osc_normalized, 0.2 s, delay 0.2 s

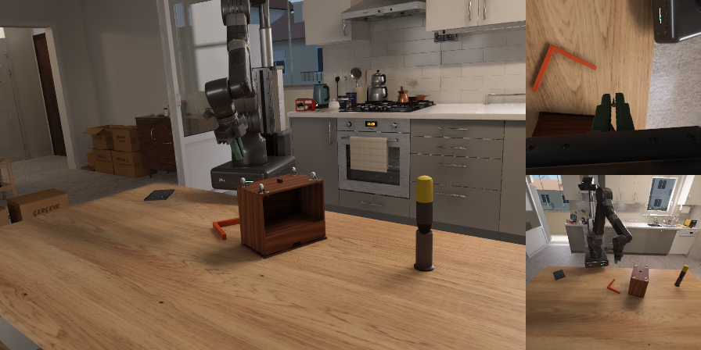R 385 150 240, -36 4 -93, -92 14 36, 6. Base. Camera 1615 877 503, -86 -45 -23, -45 89 -7

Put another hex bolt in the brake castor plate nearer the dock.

[0.068, 0.214, 0.026, 0.062, -0.055, 0.205, 1.00, 0.000, 0.000, 0.000]
